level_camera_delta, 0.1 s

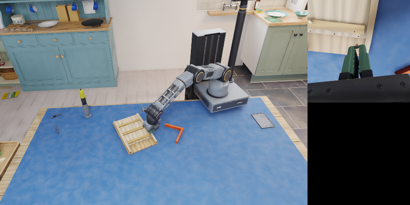R -48 989 1003, -17 96 21, 73 -2 68, 6. Base. Camera 1085, -2 61 79, 100 3 0

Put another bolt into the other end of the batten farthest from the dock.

R493512498498502502494 B500500500
